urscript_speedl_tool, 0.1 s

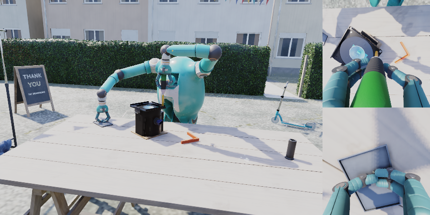R -441 586 1670, 0 100 1, 87 0 49, 0, tips 0 -5 127, 12 6 129, -12 6 129. L 23 254 1475, -3 100 2, 97 4 -24, 26, tips 0 22 144, 12 -22 146, -12 -21 146. Base. Camera 587, 1 26 97, 100 -3 0

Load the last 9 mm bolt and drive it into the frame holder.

speedl(in_tool([0.000, 0.000, 0.000, 0.00, 0.00, 0.00]), a=5) # right
rq_move(255) # right
set_thumb([0.000, 0.000, 0.000]) # right
set_index([0.000, 0.000, 0.000]) # right
set_middle([0.000, 0.000, 0.000]) # right
speedl(in_tool([0.000, 0.000, 0.000, 0.00, 0.00, 0.00]), a=5) # left
rq_move(232) # left
set_thumb([0.000, 0.000, 0.000]) # left
set_index([0.000, 0.000, 0.000]) # left
set_middle([0.000, 0.000, 0.000]) # left
set_base([0.000, 0.000, 0.00])
